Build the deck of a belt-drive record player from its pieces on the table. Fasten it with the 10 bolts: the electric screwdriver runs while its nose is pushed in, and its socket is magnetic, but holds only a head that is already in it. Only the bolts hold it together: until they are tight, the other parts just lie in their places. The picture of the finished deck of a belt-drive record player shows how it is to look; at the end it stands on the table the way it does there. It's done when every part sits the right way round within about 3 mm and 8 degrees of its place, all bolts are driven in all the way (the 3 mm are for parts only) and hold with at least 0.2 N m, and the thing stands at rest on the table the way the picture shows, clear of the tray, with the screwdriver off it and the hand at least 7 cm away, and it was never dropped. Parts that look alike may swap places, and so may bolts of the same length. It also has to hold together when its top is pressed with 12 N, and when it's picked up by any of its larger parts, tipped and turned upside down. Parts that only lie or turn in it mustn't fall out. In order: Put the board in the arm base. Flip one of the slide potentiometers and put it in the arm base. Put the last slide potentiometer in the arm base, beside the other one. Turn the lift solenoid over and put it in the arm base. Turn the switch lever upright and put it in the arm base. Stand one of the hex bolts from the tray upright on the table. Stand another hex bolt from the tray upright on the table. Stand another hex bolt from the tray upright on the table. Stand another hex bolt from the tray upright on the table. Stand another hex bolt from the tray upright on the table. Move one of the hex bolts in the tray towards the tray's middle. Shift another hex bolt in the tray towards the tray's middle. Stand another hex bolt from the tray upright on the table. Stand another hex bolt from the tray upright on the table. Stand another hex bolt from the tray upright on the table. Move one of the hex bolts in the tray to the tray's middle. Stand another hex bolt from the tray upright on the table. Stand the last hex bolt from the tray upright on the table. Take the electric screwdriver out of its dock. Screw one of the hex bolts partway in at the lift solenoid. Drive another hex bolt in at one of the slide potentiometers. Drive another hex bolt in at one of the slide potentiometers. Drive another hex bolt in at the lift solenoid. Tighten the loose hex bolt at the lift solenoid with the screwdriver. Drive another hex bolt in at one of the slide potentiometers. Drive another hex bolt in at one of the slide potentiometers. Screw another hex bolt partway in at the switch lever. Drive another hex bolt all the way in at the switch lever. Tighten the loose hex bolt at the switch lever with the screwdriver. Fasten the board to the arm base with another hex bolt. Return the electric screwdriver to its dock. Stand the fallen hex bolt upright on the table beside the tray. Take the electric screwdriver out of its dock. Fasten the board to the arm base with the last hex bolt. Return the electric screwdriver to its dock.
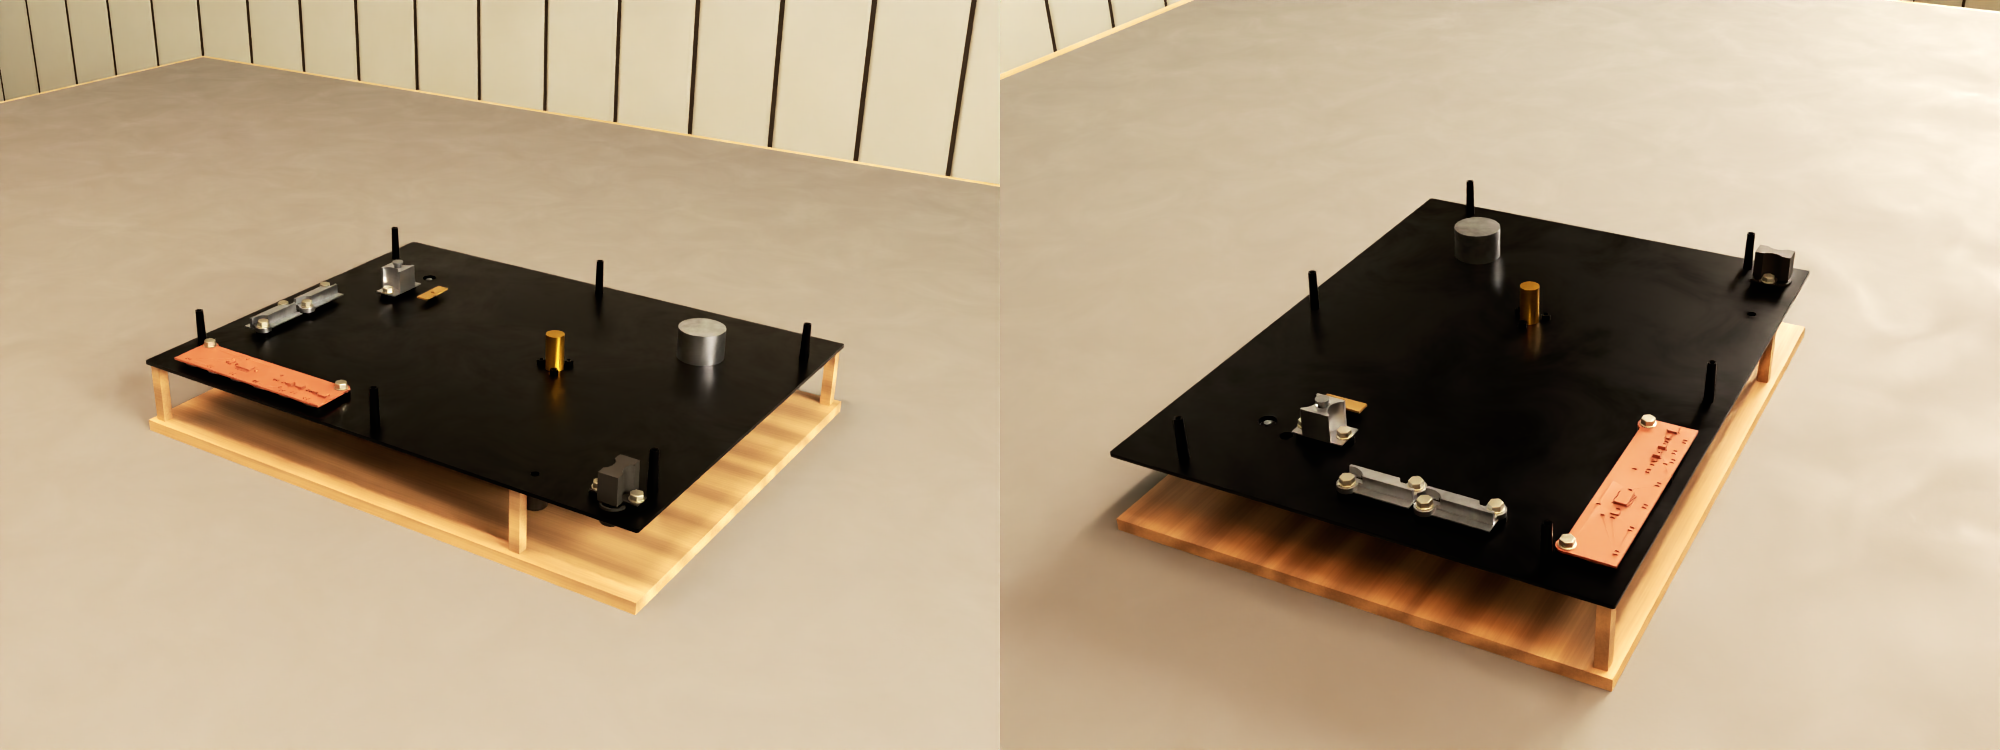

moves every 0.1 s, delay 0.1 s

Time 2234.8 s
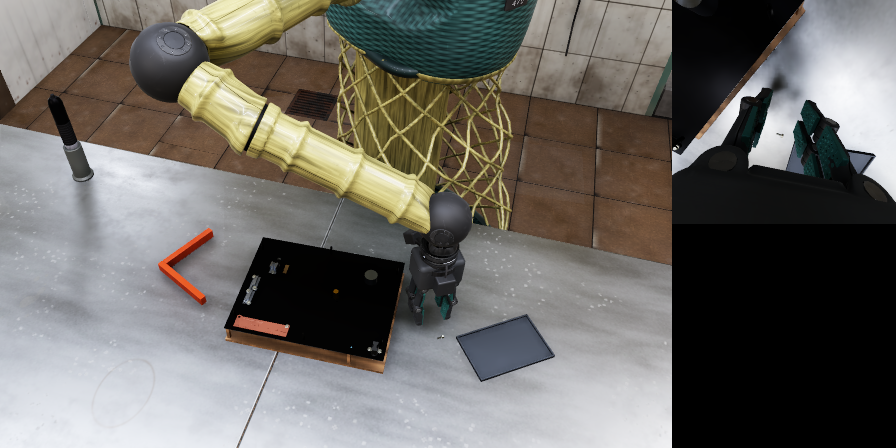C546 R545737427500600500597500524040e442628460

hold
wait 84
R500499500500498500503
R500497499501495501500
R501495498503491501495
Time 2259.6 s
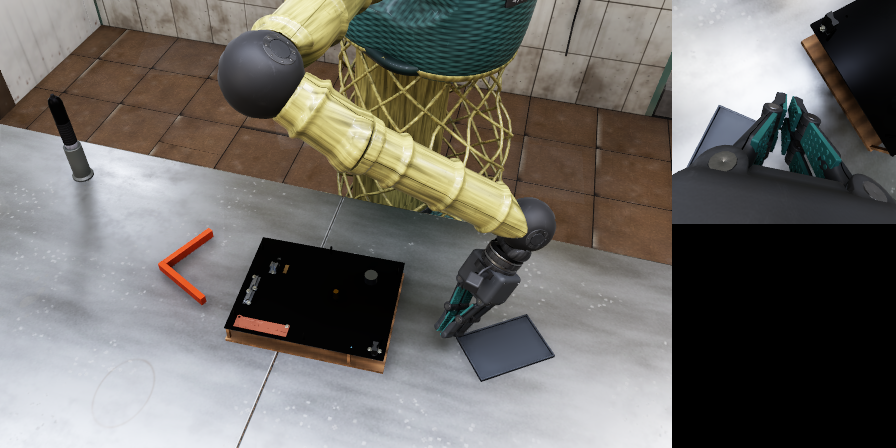C546 R554733413457587475450500587006e479617435

R517499495500482500500
R518501496500481500500
R518499497499481500500
R517499497499482500500
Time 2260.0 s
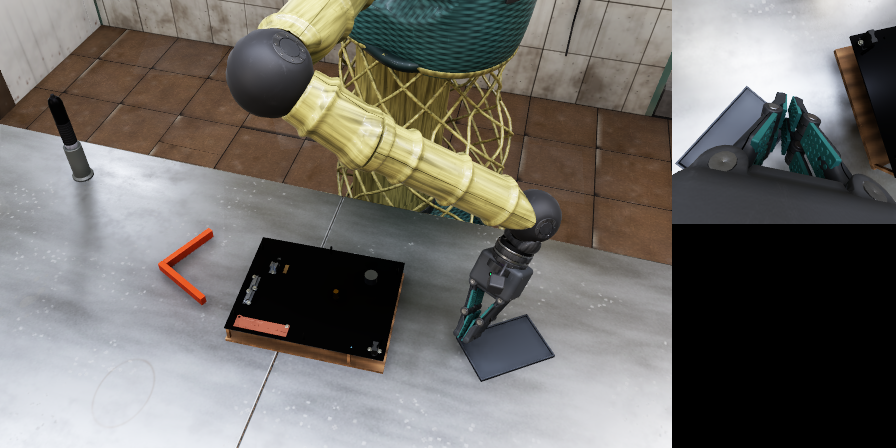C546 R562732411465587464428500570006e482616434

R517499497500482499500
R518500496500481499500e501499500
R518501496500482500500
R517502496500483500500
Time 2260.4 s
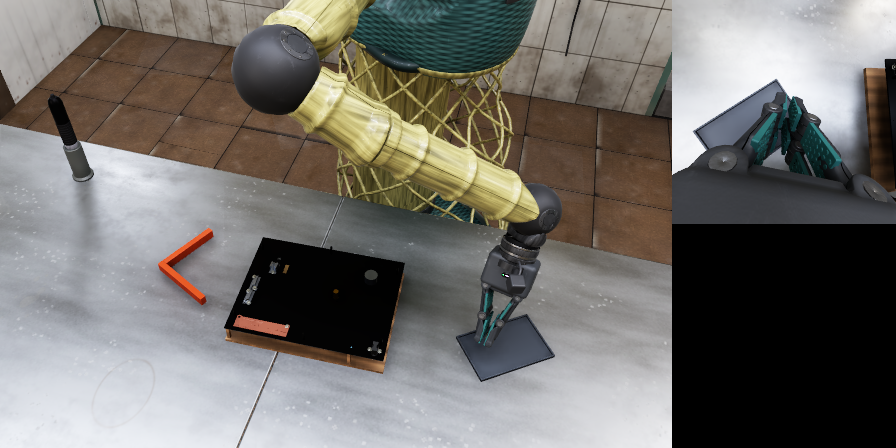C546 R569732409476586456412500548006e483615434

R516501497500484500500
R512501498500486500500
R509502499500490499500
R506503499500493499500
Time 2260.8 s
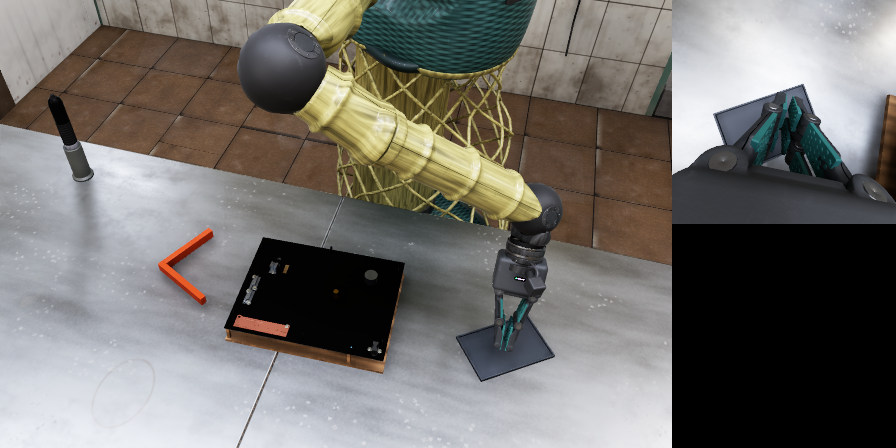C546 R576733408487586452403500526006e485614433

R504503499500495500500e499504501
R503502500
hold
hold
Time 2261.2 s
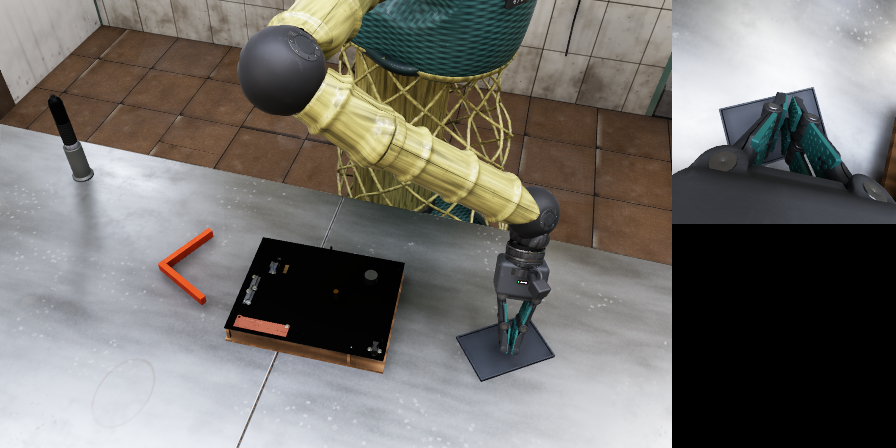C546 R578735407491587451402500518006e485615433

hold
R500500500
hold
hold
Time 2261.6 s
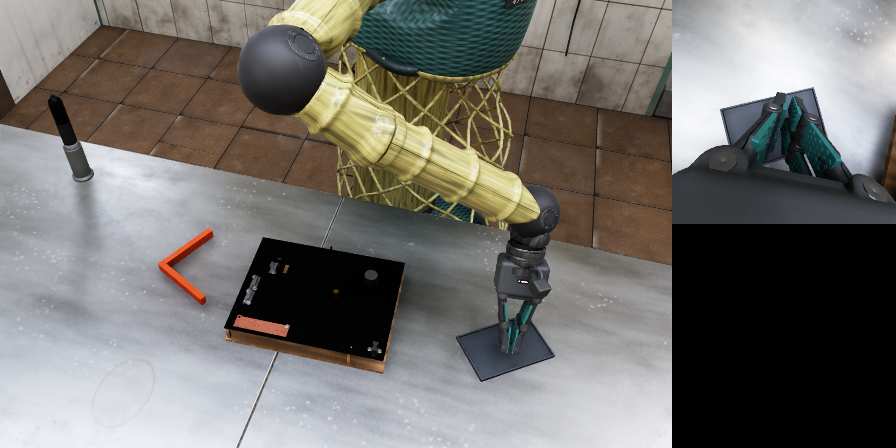C546 R578734407491587451402500518006e485615433

hold
R500502501
R500504501
R500505501
R501505500
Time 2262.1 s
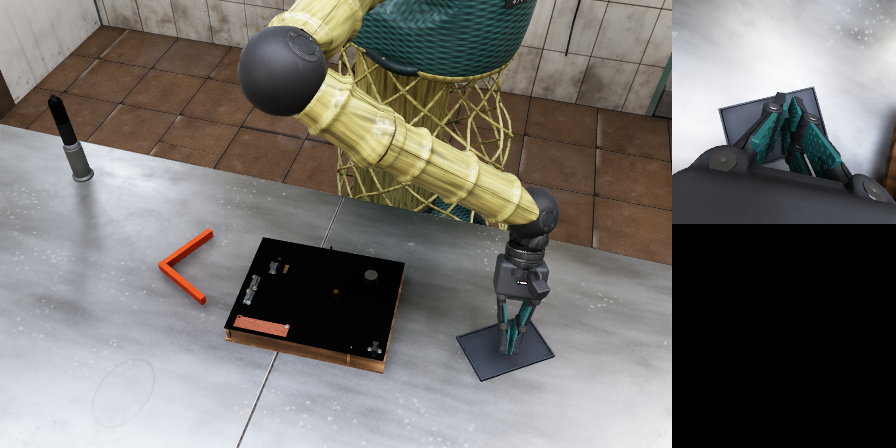C546 R578735407491587451402500518006e486615433

R501505500
R500504500
R500504500
R500503500
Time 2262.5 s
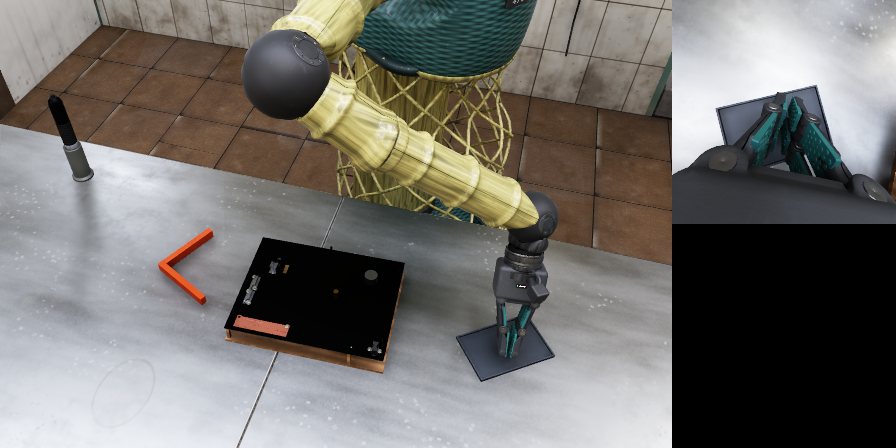C546 R578738407491587451402500518006e487616432

R501502501
R501502501
R501502501
hold
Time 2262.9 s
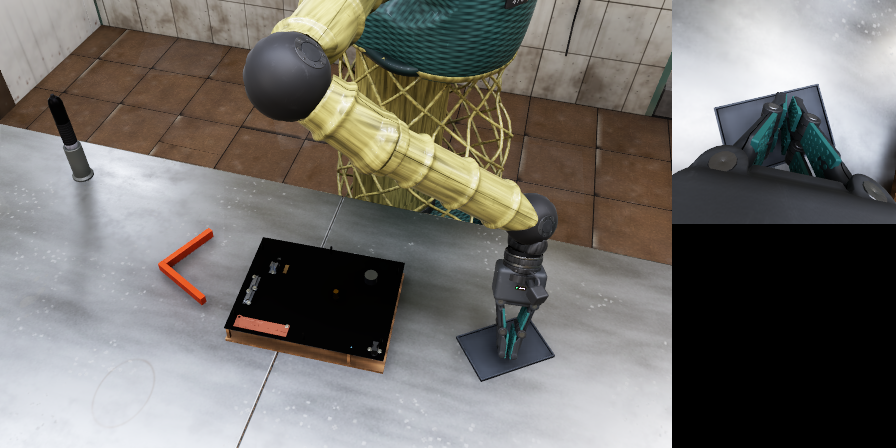C546 R578739407491587451402500518006e487617432

hold
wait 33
R500500500500500500505
hold
R500499500
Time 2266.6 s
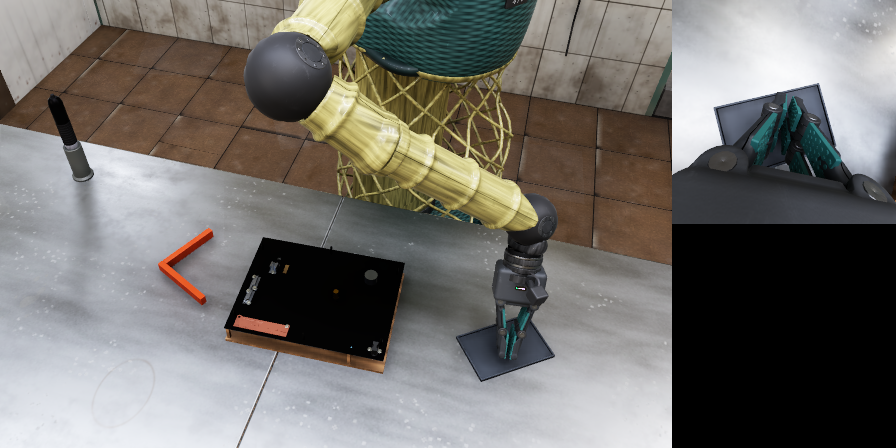C546 R578739407491587451402500518006e487617432

hold
hold
R501498500
R501495500
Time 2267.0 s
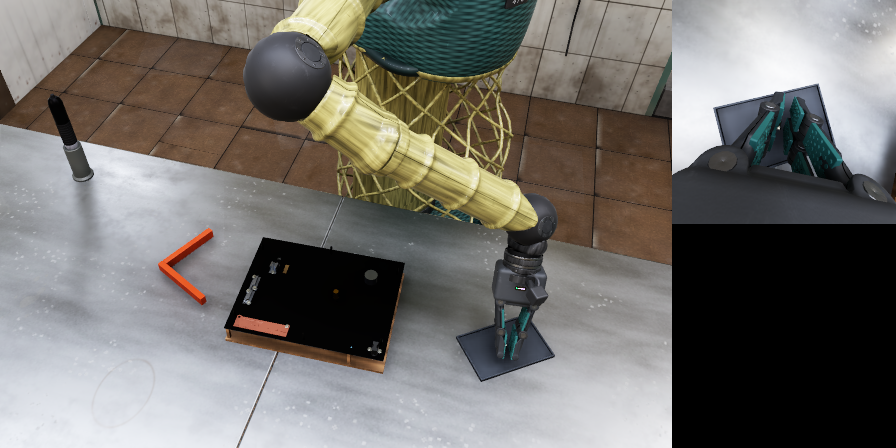C546 R578739407491587451402500518011e487616432

R501490500
R500486501500500500522
R500487500501498500500
R501491499502496500540
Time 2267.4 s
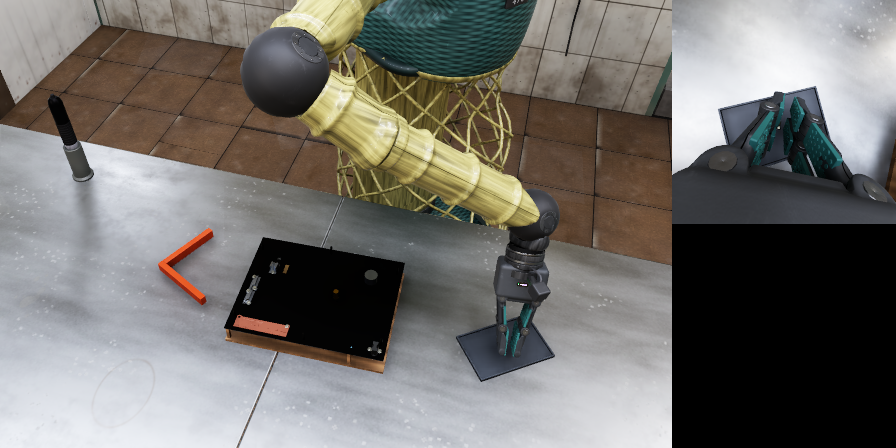C546 R578735407491587451402500518018e486614433

R502495497504493499540
R503494495506491499540
R502493495507490500535
R503493496507489500500
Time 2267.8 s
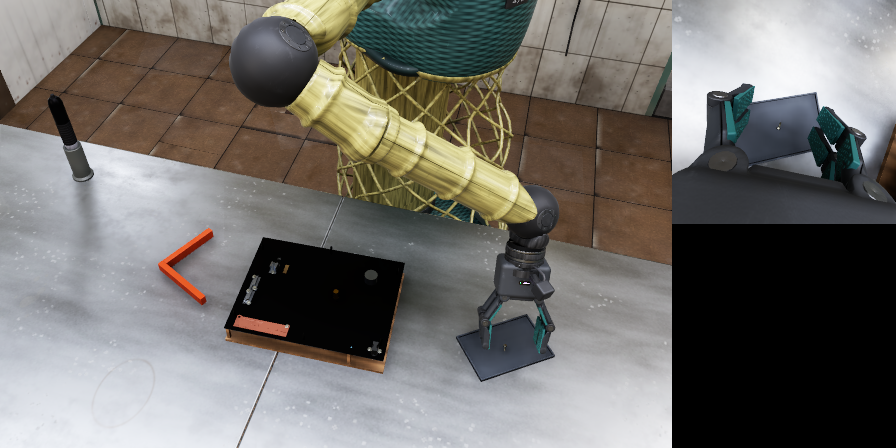C546 R579732406496589455400500509091e482612434

R503493496506491500500
R502495497505493500500
R502496498504495500500e495499502
R502497499503497500500
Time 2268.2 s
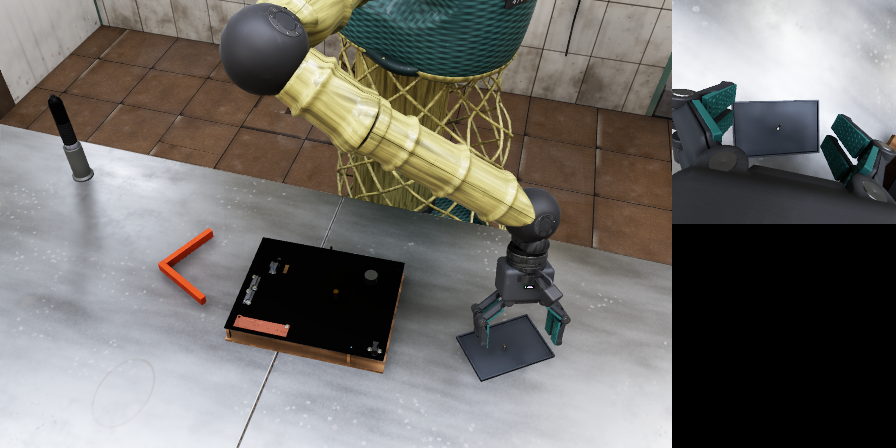C546 R580730404502593463400500495112e480608436

R501498499502498500500
hold
hold
hold
